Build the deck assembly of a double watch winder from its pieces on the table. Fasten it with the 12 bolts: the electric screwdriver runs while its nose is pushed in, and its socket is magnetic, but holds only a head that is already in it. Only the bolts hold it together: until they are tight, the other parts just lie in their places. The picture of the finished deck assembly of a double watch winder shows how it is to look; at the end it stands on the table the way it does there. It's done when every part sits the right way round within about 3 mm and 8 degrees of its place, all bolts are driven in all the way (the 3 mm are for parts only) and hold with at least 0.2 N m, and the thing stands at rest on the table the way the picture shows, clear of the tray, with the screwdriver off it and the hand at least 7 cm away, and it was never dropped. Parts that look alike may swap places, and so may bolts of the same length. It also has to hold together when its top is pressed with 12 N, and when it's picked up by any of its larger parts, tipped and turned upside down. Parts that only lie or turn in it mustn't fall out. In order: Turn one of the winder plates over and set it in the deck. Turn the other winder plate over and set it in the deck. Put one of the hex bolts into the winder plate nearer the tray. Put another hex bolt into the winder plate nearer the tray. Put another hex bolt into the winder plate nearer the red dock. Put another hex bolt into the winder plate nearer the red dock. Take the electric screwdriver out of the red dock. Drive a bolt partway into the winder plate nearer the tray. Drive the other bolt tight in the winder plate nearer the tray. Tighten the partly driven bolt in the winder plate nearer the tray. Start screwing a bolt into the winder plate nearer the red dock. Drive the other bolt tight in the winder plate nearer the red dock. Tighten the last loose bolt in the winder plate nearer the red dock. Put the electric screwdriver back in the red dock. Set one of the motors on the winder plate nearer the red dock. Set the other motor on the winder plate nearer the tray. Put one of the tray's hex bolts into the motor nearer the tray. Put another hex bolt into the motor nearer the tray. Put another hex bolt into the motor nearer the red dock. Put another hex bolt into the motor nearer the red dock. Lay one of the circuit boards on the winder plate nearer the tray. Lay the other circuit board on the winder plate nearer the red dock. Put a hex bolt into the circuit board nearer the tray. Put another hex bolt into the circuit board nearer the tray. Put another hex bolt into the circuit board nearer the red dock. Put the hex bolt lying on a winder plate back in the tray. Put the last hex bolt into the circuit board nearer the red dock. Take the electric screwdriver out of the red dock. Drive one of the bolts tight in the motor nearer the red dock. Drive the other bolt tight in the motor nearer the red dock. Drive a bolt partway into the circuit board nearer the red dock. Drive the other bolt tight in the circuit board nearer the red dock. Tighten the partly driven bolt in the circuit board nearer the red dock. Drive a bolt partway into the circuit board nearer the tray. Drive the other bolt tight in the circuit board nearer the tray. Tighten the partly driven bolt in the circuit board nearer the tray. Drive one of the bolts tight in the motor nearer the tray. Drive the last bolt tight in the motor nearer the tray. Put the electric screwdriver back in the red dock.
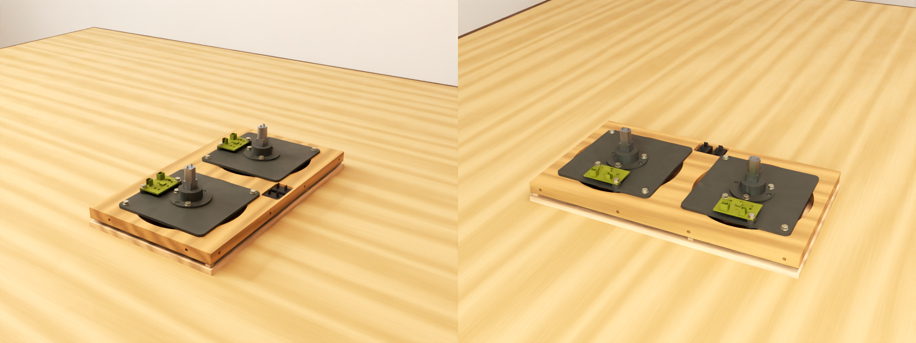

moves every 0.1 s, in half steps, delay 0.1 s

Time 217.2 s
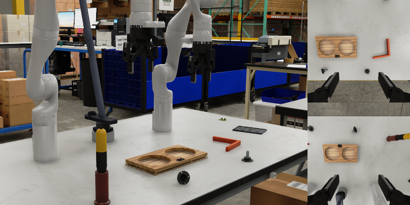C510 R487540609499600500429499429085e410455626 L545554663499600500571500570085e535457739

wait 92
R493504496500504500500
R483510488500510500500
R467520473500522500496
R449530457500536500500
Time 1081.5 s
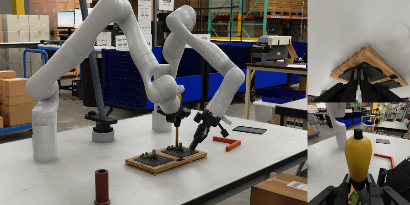C510 R522589662524547585596500473030e464486613 L537618654451587500499500400004e526494678

hold
hold
hold
hold
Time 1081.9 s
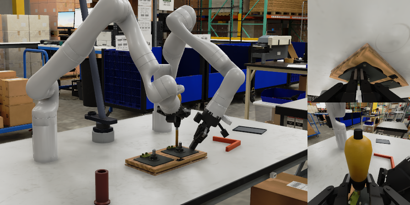C510 R522589662524547585596500473030e464486613 L537618654451587500499500400004e526494678

R502506493
R502504493
R502500493
R502496493
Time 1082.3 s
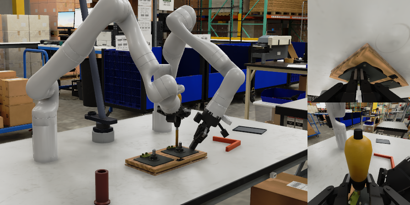C510 R522589661524547585596500473030e464486613 L537618654451587500499500400004e526494678

R502490496
R501484499
R501478501
R500482500
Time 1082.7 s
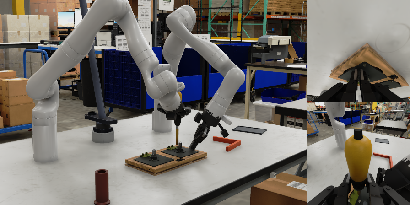C510 R522586661524549584596499473030e462483614 L537618654451587500499500400004e526494678

R500488500
hold
R500496500
hold
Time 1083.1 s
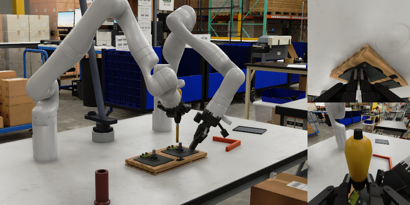C510 R522585661524549584596499473030e461483615 L537618654451587500499500400004e526494678

hold
hold
hold
hold
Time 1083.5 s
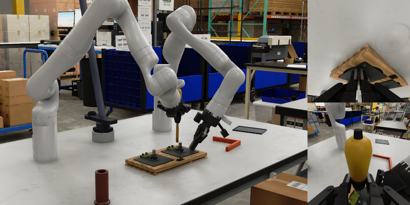C510 R522585661524549584596499473030e461483615 L537618654451587500499500400004e526494678

hold
hold
hold
hold
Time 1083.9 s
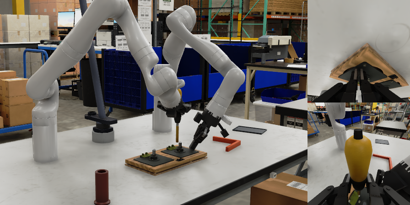C510 R522585661524549584596499473030e461483615 L537618654451587500499500400004e526494678

hold
hold
R500500497501500499500
R499502490507500499500
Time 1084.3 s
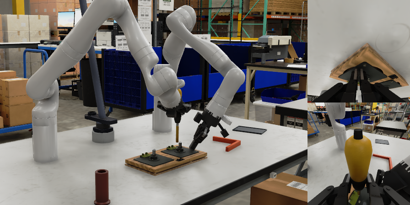C510 R522585661524549584596499473030e461483614 L537618654451587500499500400004e526494678

R498506480513500499500
R498508474518500499500
R497510476521500499500
R498512477521500499500
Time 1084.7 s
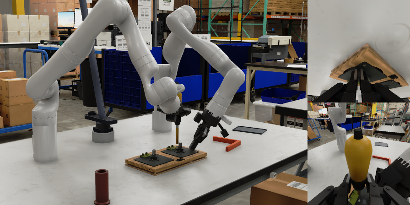C510 R522586656525538589596502473030e465490606 L537618654451587500499500400004e526494678

R499510482517500498500
R499508490511500498500
R500506497507500499500
R500506500
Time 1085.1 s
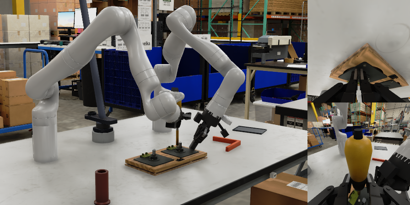C510 R521588654525529592596503473030e467497599 L537618654451587500499500400004e526494678

R499506501
R499504501
R499506501
R500506500
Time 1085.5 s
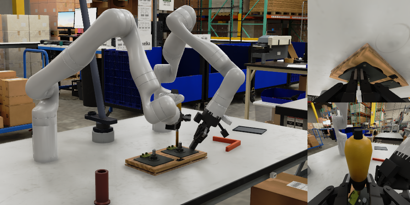C510 R521589654525529592596503473030e467498599 L537618654451587500499500400004e526494678

R500510500
R499506501
R498506504499500501500
hold
